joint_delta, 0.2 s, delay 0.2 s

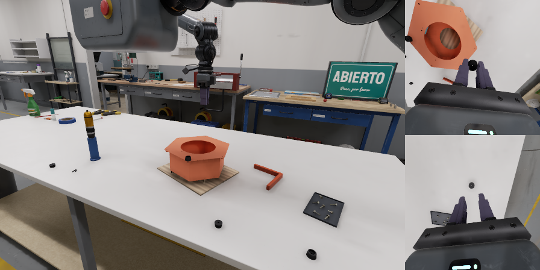R joints 34 84 -87 46 -43 29 -45, 184 -814 908, 0 -1 -100, -94 -34 0, 30. L joints 98 0 -110 107 -68 2 126, 339 -49 1050, 0 0 -100, 94 34 0, 21. Torso joints 561. Base. Camera -417 -607 1221, 75 56 -33, 60 -80 2

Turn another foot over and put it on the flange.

R438467579450479500466500 L474501501489492478489490 T452 B500500500
